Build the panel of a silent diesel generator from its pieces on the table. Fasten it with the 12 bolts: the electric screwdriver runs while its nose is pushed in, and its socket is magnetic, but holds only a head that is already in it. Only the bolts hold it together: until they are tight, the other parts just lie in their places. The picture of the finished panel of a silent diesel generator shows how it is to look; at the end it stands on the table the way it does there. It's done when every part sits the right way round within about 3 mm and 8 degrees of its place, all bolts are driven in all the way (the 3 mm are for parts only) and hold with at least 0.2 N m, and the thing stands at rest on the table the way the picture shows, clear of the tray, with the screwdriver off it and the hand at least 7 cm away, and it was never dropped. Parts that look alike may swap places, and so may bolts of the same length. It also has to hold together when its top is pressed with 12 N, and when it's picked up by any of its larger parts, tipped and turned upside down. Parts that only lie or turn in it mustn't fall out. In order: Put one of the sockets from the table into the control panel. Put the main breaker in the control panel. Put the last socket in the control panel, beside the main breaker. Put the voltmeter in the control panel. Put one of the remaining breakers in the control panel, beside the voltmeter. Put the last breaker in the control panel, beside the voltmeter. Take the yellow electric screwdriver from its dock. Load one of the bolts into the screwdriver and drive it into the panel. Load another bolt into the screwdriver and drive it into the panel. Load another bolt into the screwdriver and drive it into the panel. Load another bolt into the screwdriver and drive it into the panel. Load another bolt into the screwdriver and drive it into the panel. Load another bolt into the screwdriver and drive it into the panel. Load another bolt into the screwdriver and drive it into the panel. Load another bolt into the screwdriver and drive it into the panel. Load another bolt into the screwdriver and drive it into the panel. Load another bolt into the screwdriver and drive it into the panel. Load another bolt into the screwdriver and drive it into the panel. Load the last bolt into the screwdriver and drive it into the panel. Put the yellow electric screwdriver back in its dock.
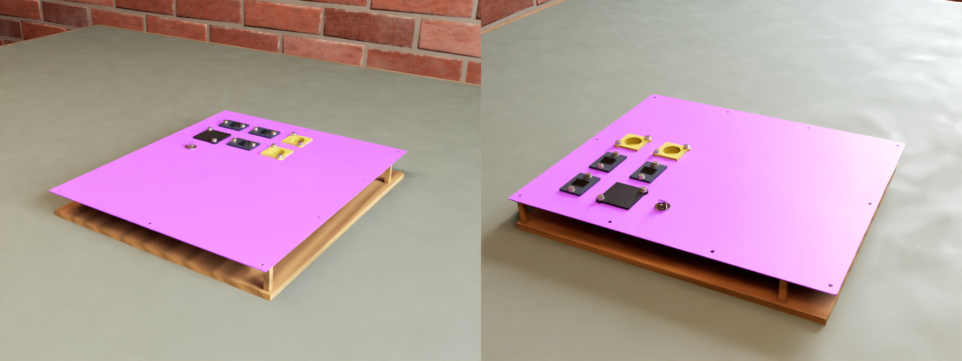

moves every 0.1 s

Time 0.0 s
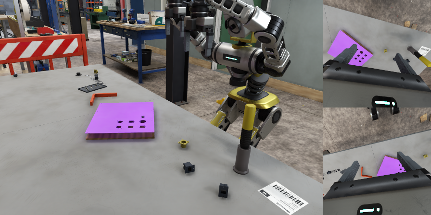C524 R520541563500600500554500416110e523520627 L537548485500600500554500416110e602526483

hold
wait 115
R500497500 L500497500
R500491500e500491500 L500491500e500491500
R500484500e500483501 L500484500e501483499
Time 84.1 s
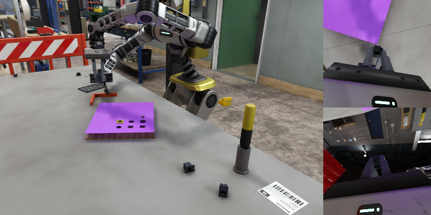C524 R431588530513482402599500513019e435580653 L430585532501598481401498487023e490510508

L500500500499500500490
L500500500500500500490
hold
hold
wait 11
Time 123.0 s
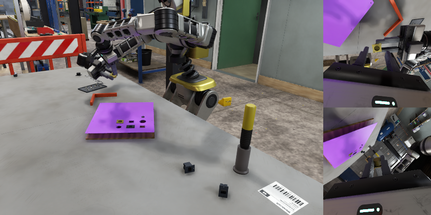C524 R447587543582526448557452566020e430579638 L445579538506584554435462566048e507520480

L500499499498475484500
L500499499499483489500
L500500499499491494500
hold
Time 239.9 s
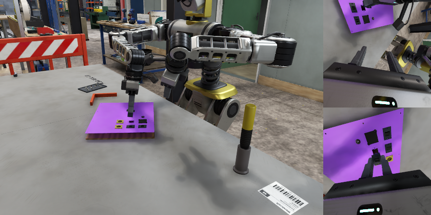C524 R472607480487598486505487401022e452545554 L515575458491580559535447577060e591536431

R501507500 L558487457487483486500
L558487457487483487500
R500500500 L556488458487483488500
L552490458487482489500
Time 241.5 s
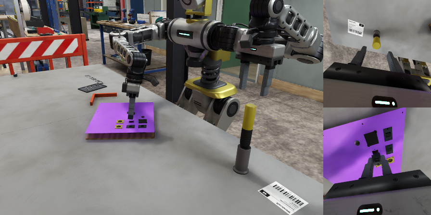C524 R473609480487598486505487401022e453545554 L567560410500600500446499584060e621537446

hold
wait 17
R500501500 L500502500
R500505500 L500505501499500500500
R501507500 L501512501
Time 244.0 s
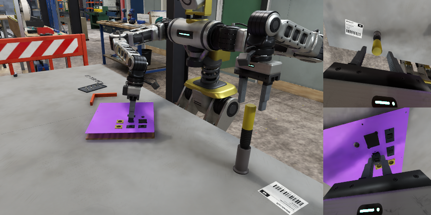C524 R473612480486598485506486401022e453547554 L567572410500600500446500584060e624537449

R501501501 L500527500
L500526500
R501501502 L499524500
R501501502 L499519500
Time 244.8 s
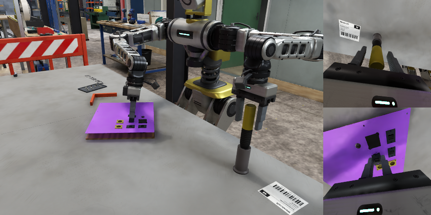C524 R473613480489599488505488401022e453547554 L567586410499600499446500584058e627537451

R501502500506500495500
R501502500506500495500
R500502500506500495500
R500502500506499495500 L500500501501500500490
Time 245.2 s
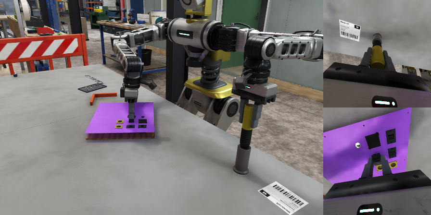C524 R473613480495600496504496400022e455548551 L567586410499600498446501584030e627537451

R500503500506499494500 L500500501501500500490
R500503500505500495500 L500500501501500500490
hold
hold
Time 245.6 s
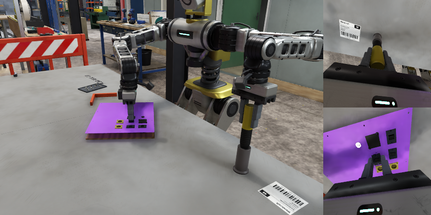C524 R473614480501600501504501400022e457549549 L567586410499600498446501584030e627537451

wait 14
R501501500
R501502500
R501504500
R500506500
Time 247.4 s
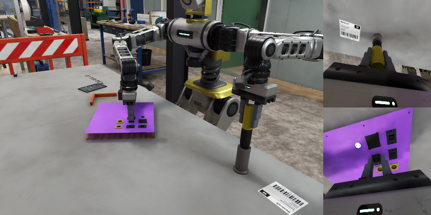C524 R473615480501600501504501400022e457550549 L567586410499600498446501584030e627537451

R500507500
R500507500
R500505500
R500503500500500500515
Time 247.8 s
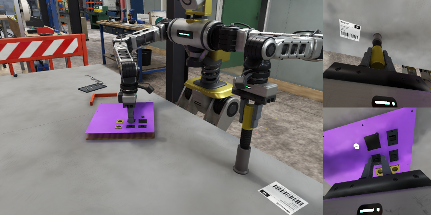C524 R473618480501600501504501400022e458551549 L567586410499600498446501584030e627537451

R500501500500500500508
hold
R499501500
hold
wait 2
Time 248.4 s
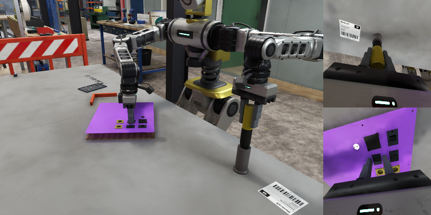C524 R473618480501600501504501400030e458551549 L567586410499600498446501584030e627537451

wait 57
R500499500
R500495500
R499490502
R497484505
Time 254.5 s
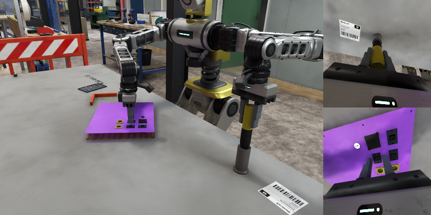C524 R473616480501600501504501400030e457550549 L567586410499600498446501584030e627537451

R494482511
R488483520500501500500
R482488530500502500479
R477493538500503500500
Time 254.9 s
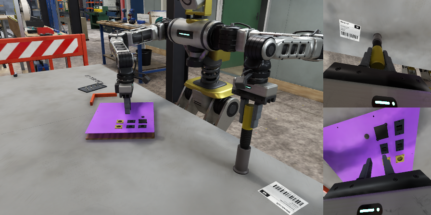C524 R468609488500600501503501400020e450546557 L567586410499600498446501584030e627537451

R475498543500503500500
R474499545501503500500
R473499545501503500500
R473499545500503500500
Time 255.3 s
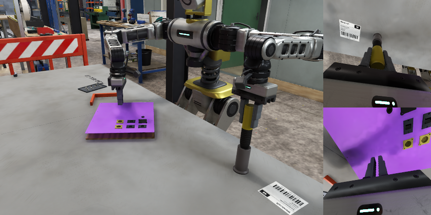C524 R457608507500600501498501400009e442545577 L567586410499600498446501584030e627537451

R473499546500503500500
R473499545501503500500
R473499545501503500500
R473498544500503500500
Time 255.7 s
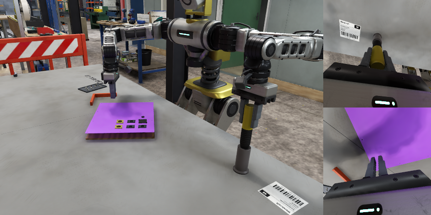C524 R446608526500600501494501400009e439544597 L567586410499600498446501584030e627537451

R473498544500503500500
R473498544500503500500
R473498545501503500500
R472497545501503500500
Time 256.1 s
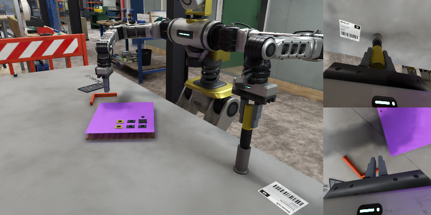C524 R434607545500600500489500401009e442542616 L567586410499600498446501584030e627537451

R473497545500503500500
R473497546500504500500
R474498546500504500500
R473498546500503500500
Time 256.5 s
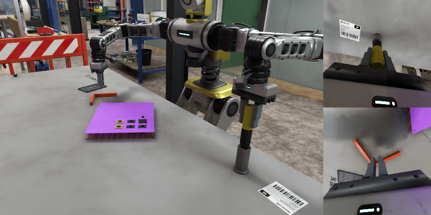C524 R423606565500600500484500401009e448541632 L567586410499600498446501584030e627537451

R473498546501503500500
R473498546501503500500
R472498546500503500500
R472497545500503501500
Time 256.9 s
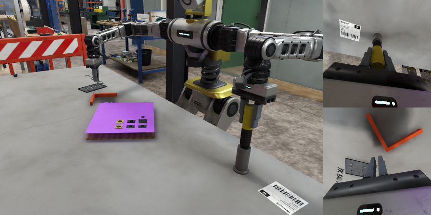C524 R412605585501600500480500402009e454540642 L567586410499600498446501584030e627537451

R474497544500503501500
R475498544500503500500
R476499542500503500500e506495507
R478499537501503500500 Le500501500
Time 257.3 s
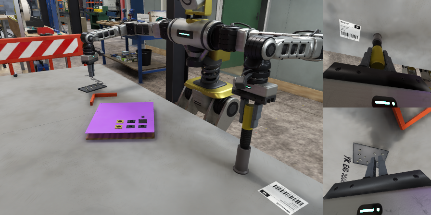C524 R401604603501600500476500403009e458539646 L567586410499600498446501584030e627536451

R482499530501502501500
R488499520500501501500
R493498511
R497500505
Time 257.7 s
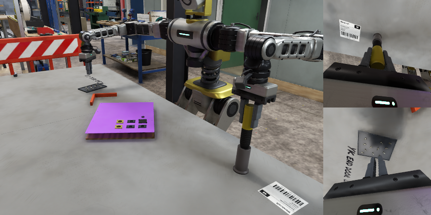C524 R396603613500600500474500403009e458539647 L567586410499600498446501584030e627537451

hold
hold
hold
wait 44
R500501500500502500500
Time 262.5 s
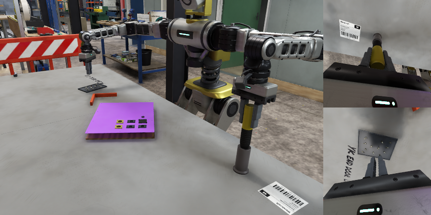C524 R395603613500600500474500404009e458539647 L567586410499600498446501584030e627537451

R499503500501507500500
R499506500503514501500e498497498
R499511501504525503500
R499516501505533506500
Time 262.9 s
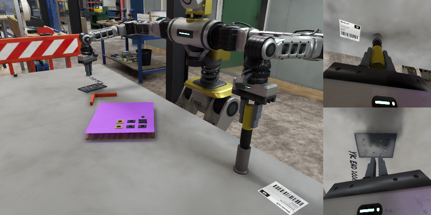C524 R395607613497600505448503414009e458539646 L567586410499600498446501584030e627536451

R500521502505537507500
R499521501504535507500
R499522502503527505500
R499520501502517504500
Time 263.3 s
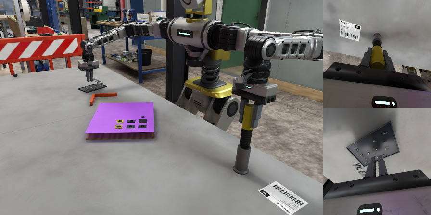C524 R395615614493599513418502443009e457541645 L567586410499600498446501584030e627536451

R500515501501508502500
R500509500
R500504500
hold
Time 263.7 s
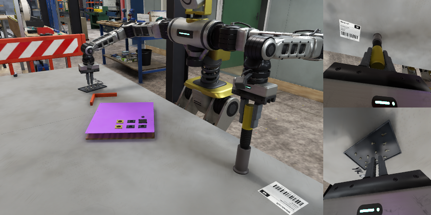C524 R395619614492599514414501449009e456542644 L567586410499600498446501584030e627536451

hold
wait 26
R500501500
R500503500500499500500
R500506500
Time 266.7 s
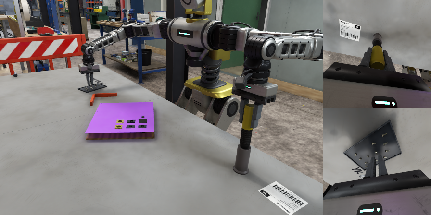C524 R395620614492599514415501448009e456542644 L567586410499600498446501584030e627536451

R500509500500498500500
R499510500
R499509500500498500500
R500507499
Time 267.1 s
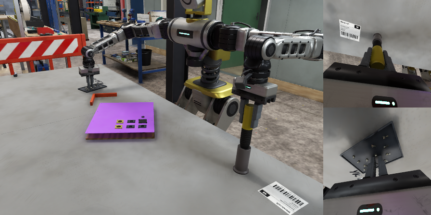C524 R394624613492599514416501446009e455543643 L567586410499600498446501584030e627536451

R500504500
hold
hold
R500500500499500500491
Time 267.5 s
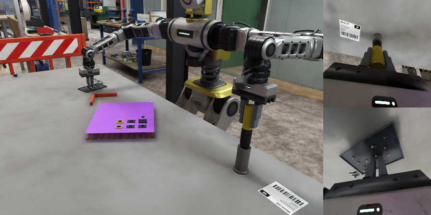C524 R394625613492599514416501446009e455544643 L567586410499600498446501584030e627536451

hold
R500500500
hold
hold
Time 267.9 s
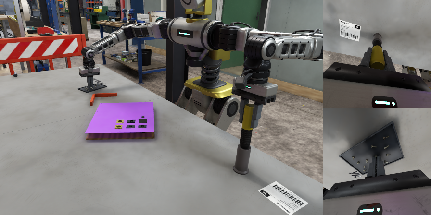C524 R394625613492599513416500446001e455544643 L567586410499600498446501584030e627536451

hold
hold
hold
hold
